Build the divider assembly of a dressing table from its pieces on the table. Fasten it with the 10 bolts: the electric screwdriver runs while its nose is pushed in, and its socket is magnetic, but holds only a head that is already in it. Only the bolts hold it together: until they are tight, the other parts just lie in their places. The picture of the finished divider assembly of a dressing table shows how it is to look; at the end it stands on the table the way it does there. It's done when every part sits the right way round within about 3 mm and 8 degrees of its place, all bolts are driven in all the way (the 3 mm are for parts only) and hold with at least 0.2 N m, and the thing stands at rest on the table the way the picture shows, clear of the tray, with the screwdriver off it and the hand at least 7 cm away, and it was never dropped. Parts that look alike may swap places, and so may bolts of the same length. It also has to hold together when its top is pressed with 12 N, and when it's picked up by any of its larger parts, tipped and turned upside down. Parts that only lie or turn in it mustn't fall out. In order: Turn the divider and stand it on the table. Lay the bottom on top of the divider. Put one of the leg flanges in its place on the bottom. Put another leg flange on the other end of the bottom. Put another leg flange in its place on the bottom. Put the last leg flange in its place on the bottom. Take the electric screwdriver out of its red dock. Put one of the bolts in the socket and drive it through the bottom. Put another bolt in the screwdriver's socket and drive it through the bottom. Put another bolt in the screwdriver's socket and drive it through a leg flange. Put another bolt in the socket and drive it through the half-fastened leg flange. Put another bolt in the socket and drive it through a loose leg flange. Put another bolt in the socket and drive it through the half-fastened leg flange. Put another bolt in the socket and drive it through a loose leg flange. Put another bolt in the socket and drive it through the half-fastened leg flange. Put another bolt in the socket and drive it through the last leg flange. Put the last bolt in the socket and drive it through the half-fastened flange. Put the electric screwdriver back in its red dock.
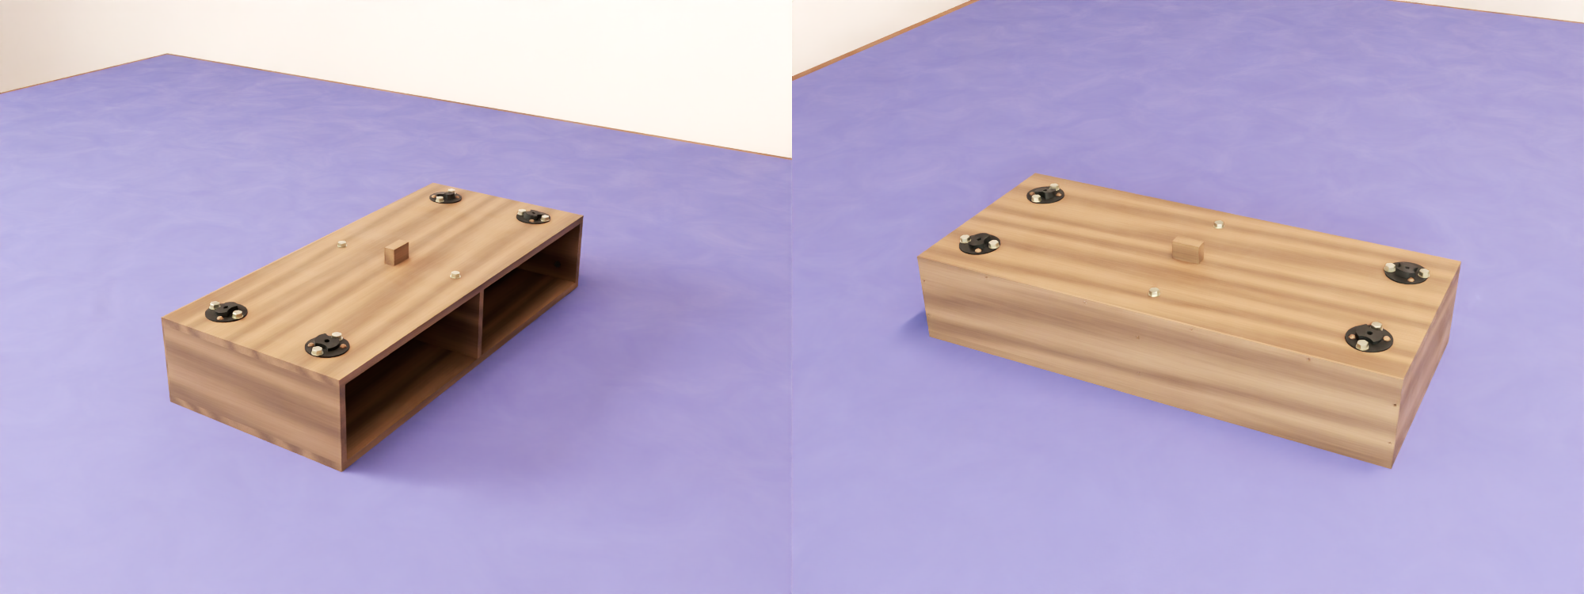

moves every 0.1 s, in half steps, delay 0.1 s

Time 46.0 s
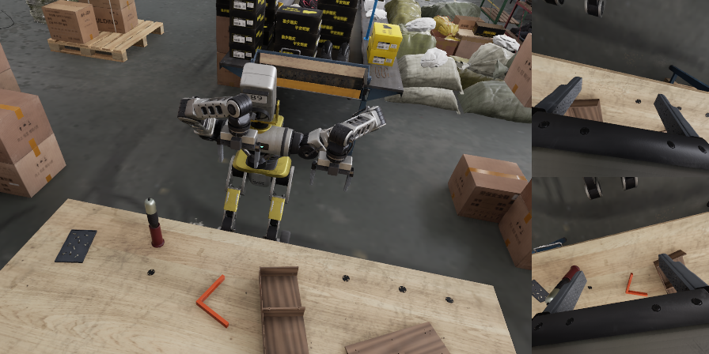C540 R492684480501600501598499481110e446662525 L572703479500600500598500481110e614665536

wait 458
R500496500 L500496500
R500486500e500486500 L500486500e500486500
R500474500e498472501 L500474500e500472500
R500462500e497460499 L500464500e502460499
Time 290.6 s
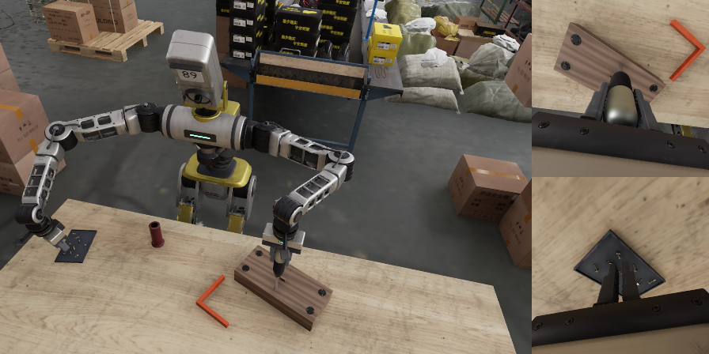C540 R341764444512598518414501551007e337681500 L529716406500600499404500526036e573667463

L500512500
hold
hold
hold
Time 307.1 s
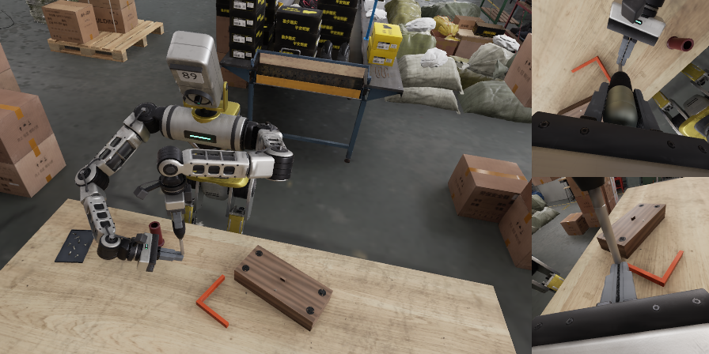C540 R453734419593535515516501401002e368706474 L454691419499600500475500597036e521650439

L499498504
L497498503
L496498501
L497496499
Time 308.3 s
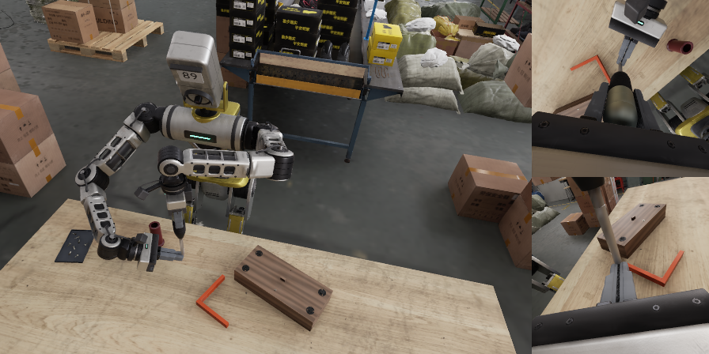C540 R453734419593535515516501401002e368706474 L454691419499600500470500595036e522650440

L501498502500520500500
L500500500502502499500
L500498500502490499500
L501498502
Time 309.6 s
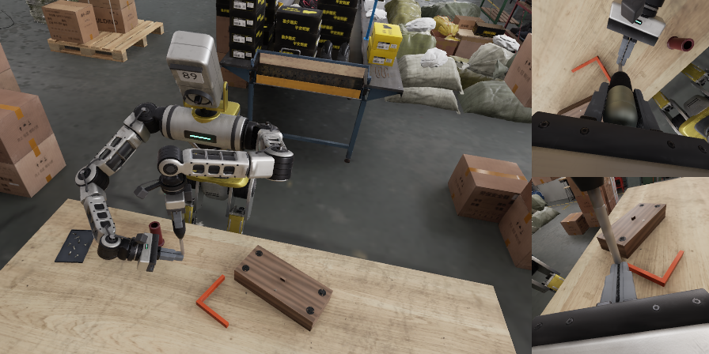C540 R453734419593535515516501401002e368706474 L454691419499600500474500597036e522650439

R500500500499500498507
R501502502500500500500
hold
hold
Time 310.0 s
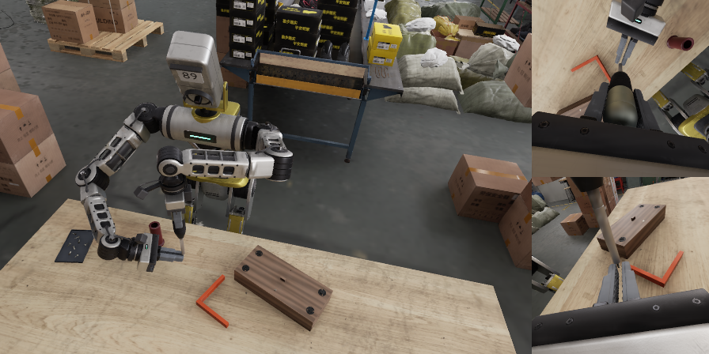C540 R453734419593534515516500401007e368707474 L454692419500600500474499597036e521650439

hold
R494500500 L500492500
R475502496 L504476501
R454506494505502503500 L517466501
R439510500520510510500 L547480503
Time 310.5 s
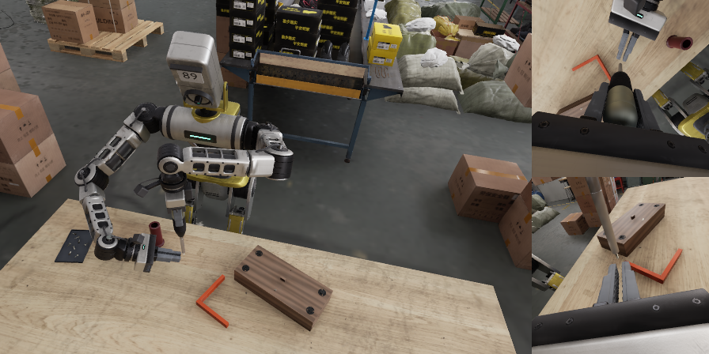C540 R450734418593535515515501401007e367707474 L455689419500600500475500597036e521649440

R435512507535516518500 L578502505
R441512513546522523500 L593512507e591510518
R446512516551526525500 L596516508
R447514518551530527500e463462517 L596516508500500500500
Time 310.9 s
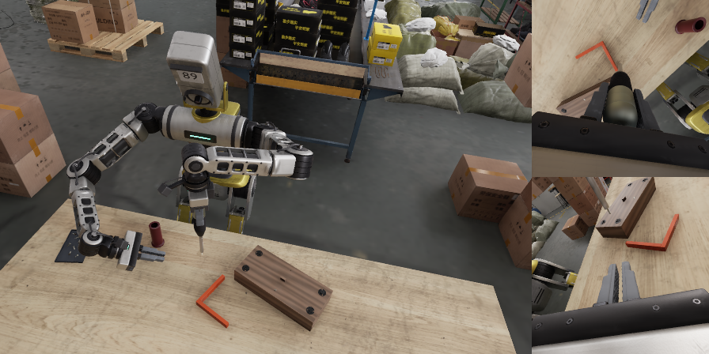C540 R437737420589543513500529404007e360703478 L471689420499600500474500597036e535650442

R447514518551532527500 L596518508
R449514517551534525500 L596516508
R449514517549536526500 L596514508
R446512516548536524500 L593514507
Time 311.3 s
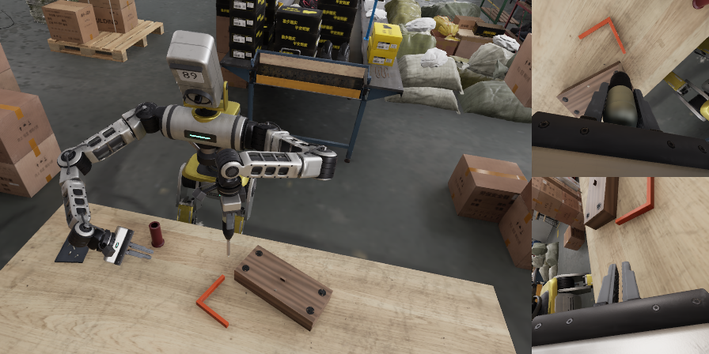C540 R425740424582556511470560426007e352695482 L492693422499600500474500597036e554655449

R446512514546538525500 L594516509
R446514516544540525500 L593516507
R446512516544542523500 L595514506
R446512516542544524500 L596514508
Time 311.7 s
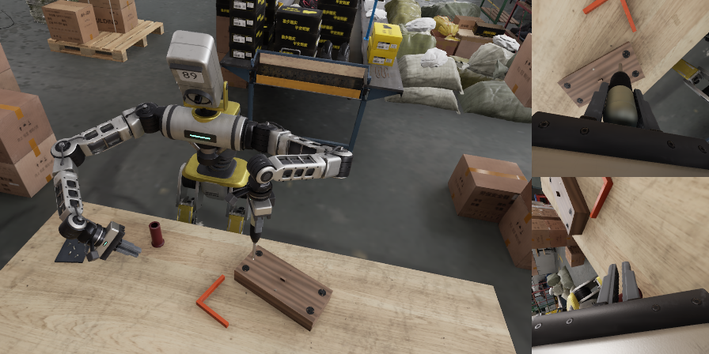C540 R413743427574567509441571462007e347689486 L513697423499600500474500597036e569661460

R446512516542546524500 L596516508
R446512516539548523500 L596516508
R444512517537548523500 L591518507
R445512519535550524500e486470520 L576524506
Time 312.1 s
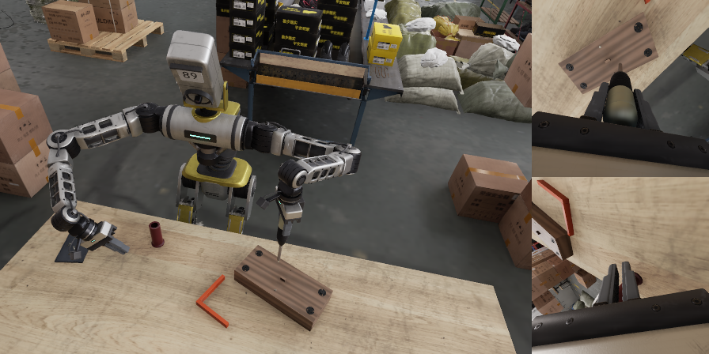C540 R402746430564576507423564508007e342684491 L534701425499600500474500597036e580668474

R447512518535552522500 L556530504
R446514516532552521500 L530532502
R444516517530554521500 L509528501
R444512517528556520500 L500512500
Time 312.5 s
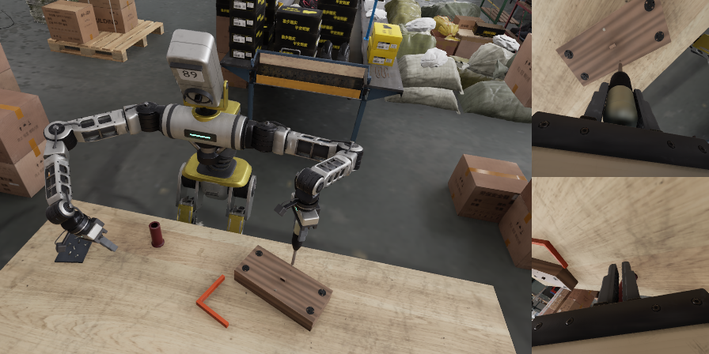C540 R390748434553585505426543552007e339679496 L544708426499600500474500597036e584671483

R446510516526556521500
R446512516526556521500
R444512515523558520500
R444512515521560518500
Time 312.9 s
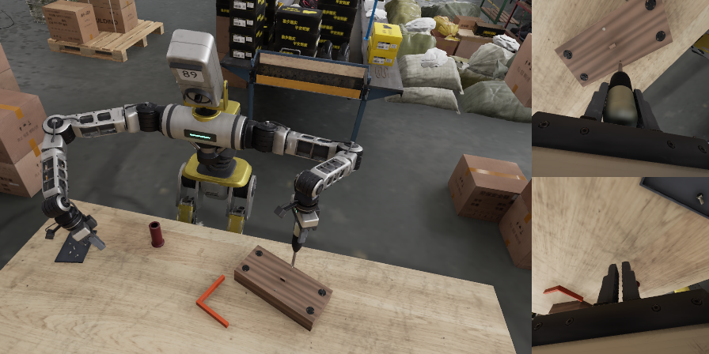C540 R378751438540591502451520585007e337676501 L544709426499600500474500597036e584672483

R444512517519560519500
R446510516517560520500e494484519 L500498500
R446510516515562518500 Le499504498
R444510517510562518500e494490521
